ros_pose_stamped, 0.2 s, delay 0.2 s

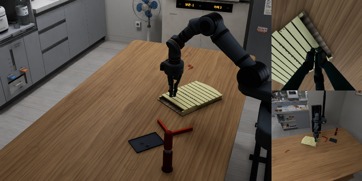R 604 -213 69, 2 -4 -100, 42 91 -2, 10. Base. Camera 192 1249 945, 34 -80 -49, -92 -39 -2
pose: {position: {x: 0.6037, y: -0.2133, z: 0.0688}, orientation: {x: 0.213, y: 0.977, z: -0.015, w: 0.016}}
gripper: {position: 0.0095}
base: {forward: 0.0000, left: 0.0000, turn_left: 0.000}

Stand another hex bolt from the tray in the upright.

pose: {position: {x: 0.6004, y: -0.2975, z: 0.0641}, orientation: {x: 0.073, y: 0.997, z: 0.002, w: 0.002}}
gripper: {position: 0.0088}
base: {forward: 0.0000, left: 0.0002, turn_left: 0.000}
